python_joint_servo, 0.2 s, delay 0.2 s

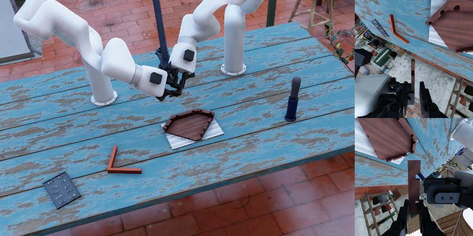R joints 88 -36 -62 147 43 24 124, 431 -59 249, 11 83 -55, -71 45 54, 18. L joints 112 -35 -57 149 -112 40 145, 377 -30 239, 71 -45 -54, 11 83 -54, 21. Camera 1536 -289 1113, -73 15 -67, 27 96 -7
right.servo_j([1.533, -0.621, -1.074, 2.568, 0.747, 0.425, 2.168])
right.gripper.move(0.018)
left.servo_j([1.949, -0.603, -1.001, 2.607, -1.954, 0.702, 2.533])
left.gripper.move(0.021)

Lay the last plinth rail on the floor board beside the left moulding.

right.gripper.move(0.000)
left.servo_j([2.031, -0.522, -1.106, 2.552, -2.027, 0.654, 2.618])
